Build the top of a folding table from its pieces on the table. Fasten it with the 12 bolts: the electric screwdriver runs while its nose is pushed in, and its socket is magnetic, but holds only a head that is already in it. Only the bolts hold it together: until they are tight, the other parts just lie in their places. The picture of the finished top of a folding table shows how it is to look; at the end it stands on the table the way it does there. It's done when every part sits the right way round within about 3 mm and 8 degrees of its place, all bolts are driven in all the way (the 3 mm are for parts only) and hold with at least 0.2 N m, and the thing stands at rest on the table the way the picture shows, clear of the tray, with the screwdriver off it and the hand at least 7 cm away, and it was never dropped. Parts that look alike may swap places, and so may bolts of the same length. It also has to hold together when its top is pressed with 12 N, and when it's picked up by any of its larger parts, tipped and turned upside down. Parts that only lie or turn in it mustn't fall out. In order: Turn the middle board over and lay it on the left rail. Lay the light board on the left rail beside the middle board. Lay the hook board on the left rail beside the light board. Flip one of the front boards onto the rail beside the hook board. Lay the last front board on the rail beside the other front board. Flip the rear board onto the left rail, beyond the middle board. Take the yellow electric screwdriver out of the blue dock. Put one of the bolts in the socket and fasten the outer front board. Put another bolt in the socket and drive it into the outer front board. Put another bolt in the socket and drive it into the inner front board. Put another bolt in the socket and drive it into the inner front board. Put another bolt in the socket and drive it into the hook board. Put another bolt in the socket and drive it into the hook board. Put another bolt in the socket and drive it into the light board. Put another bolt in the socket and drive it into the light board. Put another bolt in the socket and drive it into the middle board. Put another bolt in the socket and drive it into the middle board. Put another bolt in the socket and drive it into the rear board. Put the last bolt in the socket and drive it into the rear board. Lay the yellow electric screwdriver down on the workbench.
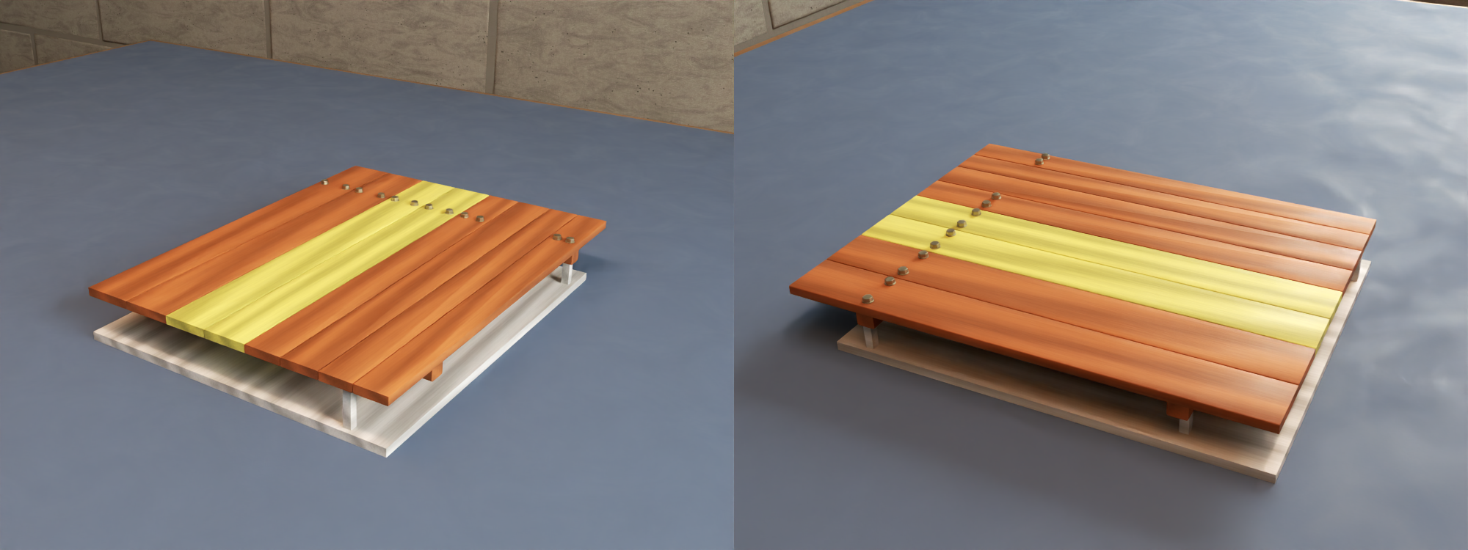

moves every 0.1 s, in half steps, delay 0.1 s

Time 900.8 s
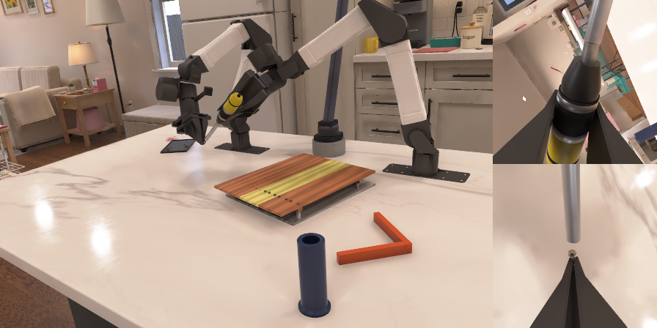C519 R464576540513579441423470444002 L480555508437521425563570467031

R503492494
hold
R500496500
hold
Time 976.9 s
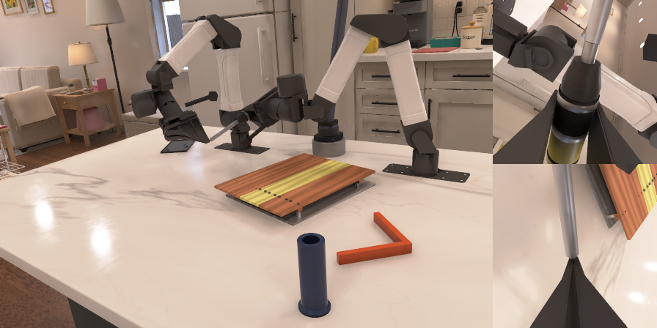C519 R467573538548563439512427433002 L491567554451510587457411486031

R516492507518508484500 L480450489499496518500
R518494507521500490500 L482450490494498517500
R518492507524496496500 L480450489492498517500
R520492508525490500500 L480448489489500517500
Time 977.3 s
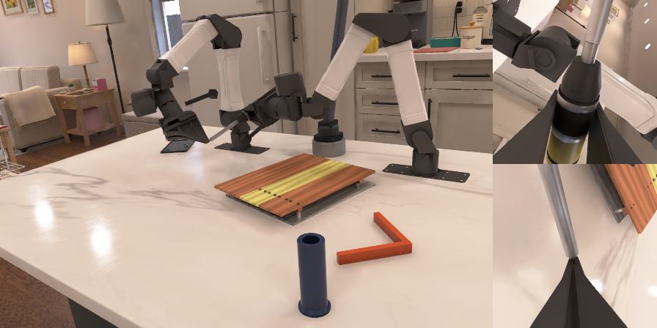C519 R467573538547569445508434425002 L492567555453514587455411490031

R518492510527488501500 L480448489487500516500
R521492510527488501500 L480446489487502516500
R523494511528488500500 L479444490487502516500
R521494513530488501500 L477442492487502518500
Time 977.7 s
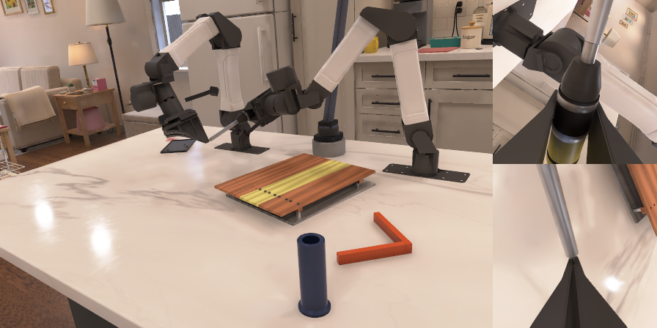C519 R467573538545580459519447417002 L492567555459524588451413500031

R521492513530488501500 L476442490487502518500
R521492513530488501500 L475440492489502520500
R523492514530488501500 L475440492489502520500
R521492516530488501500 L473442490487504518500
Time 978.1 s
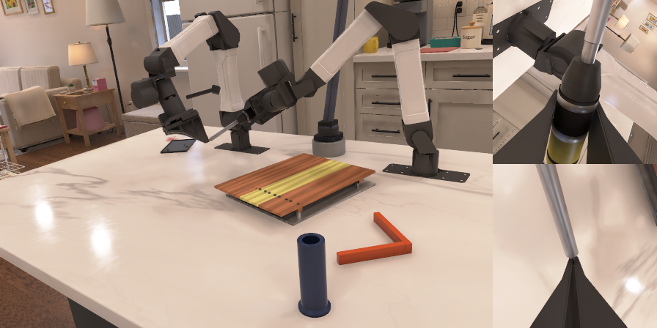C519 R468573539540589477530463412002 L493567555464534587446416510031

R520492514530490501500 L472442492487504518500
R518492516530490501500 L469442492489504520500
R518494516524492501500 L466444492492502523500
R516494516517494497500 L463446492
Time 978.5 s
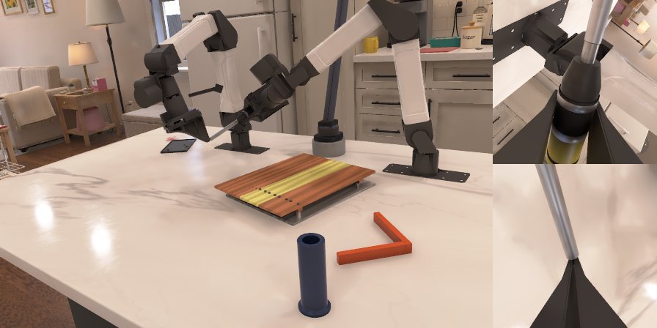C519 R468573539535593493538479410002 L495567554471543585442421521031

R518494516510498490500 L459446490501496530500
R521492516504502487500 L458448489503494531500
R521492516501504484500 L458450489503492534500
R524492516499504484500 L460450489504494533500
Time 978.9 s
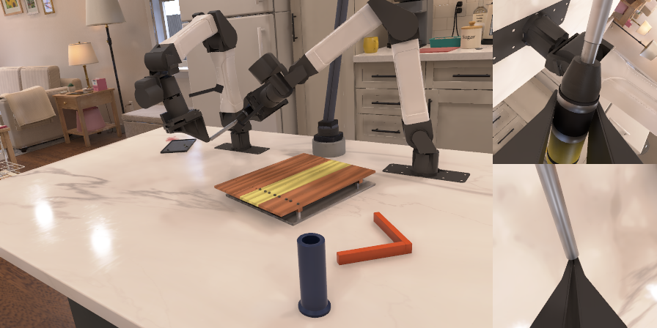C519 R468573539534594494538480410002 L494567554471543585442421520031

R520494511499504487500 L466448494504496530500
R513494507499502493500 L473448499504498527500
R504498501499502496500 L480448503504502524500
R499502496497502500500 L487450510507504521500
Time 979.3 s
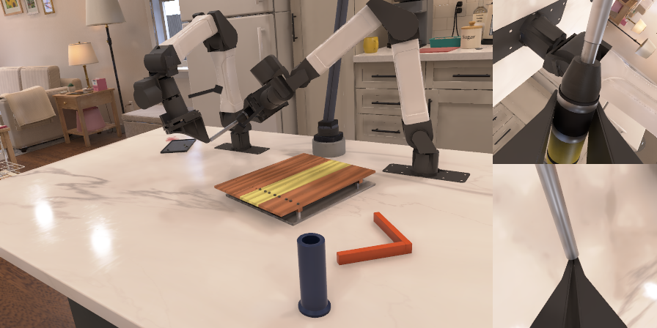C519 R468574539536593490536476410002 L494567554470541586443420518031

R493502493494502503500 L493450513507506518500
R490504493493502504500 L494450514509508517500
R489506492 L494450514
hold
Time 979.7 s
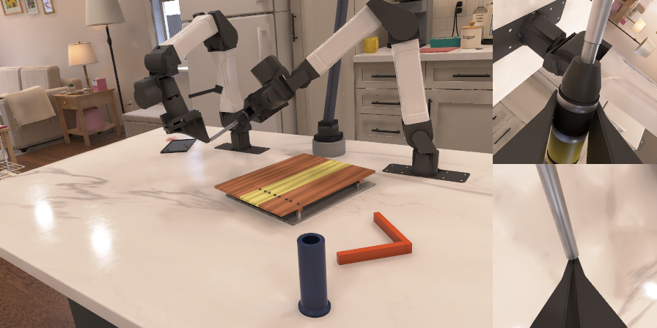C519 R468574539535593490536476410002 L495567555471540587443420518031

L493448513
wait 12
R489504489 L493448513
R490502490496500504500 L492450511
R492502492494500503514 L490450513507506518500
R492502492494502503500
hold
hold
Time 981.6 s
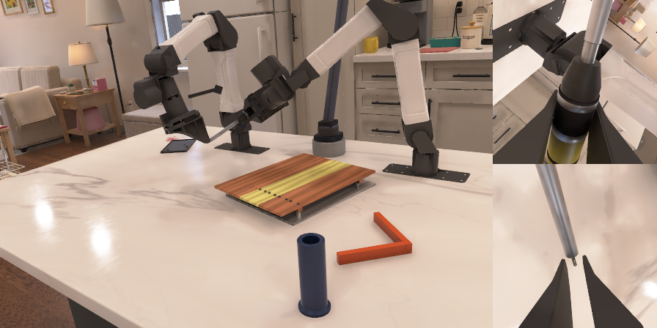C519 R467574539535593489536476410016 L495567555471540587443420518031

hold
hold
hold
hold
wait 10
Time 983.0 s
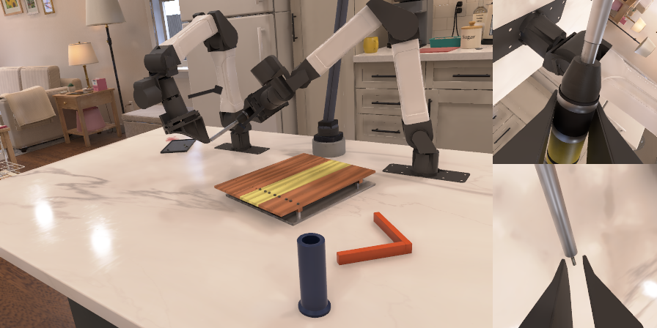C519 R467574539535593489536476410016 L495567555471540587443420518031

hold
hold
hold
hold
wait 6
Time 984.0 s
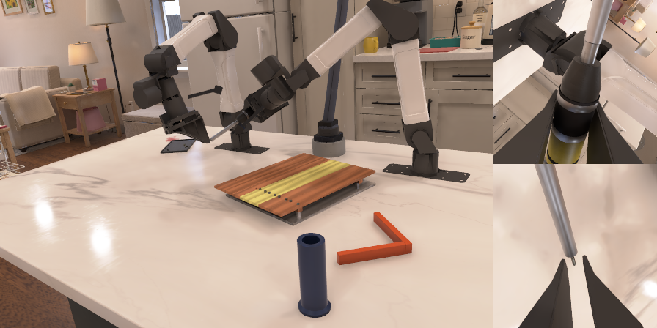C519 R467574539535593489536476410016 L495567555471540587443420518031

hold
hold
hold
hold
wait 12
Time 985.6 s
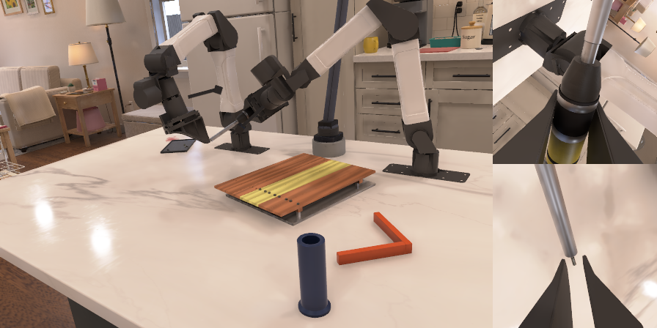C519 R467574539535593489536476410016 L495567555471540587443420518031

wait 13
R494500494
R494498494 L492450511507504518500
R490498493 L493448513
R486496492499500501500 L494448511
R486494492 L497446508507502518500
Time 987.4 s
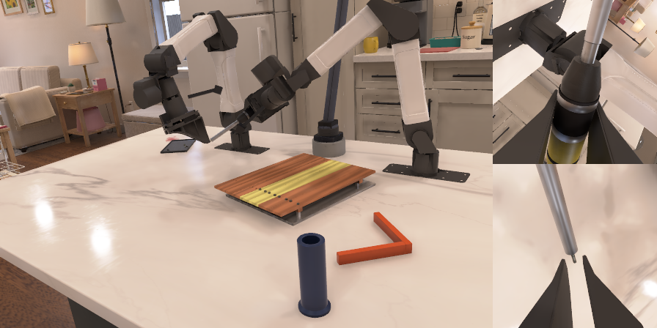C519 R467574539535593489536476410016 L495567555471540587442420517031

R486494494 L499444501509498517500
R489496497 L499438487510492513500
R490496499 L497430472514486508500
R492494494 L493424448520478503500
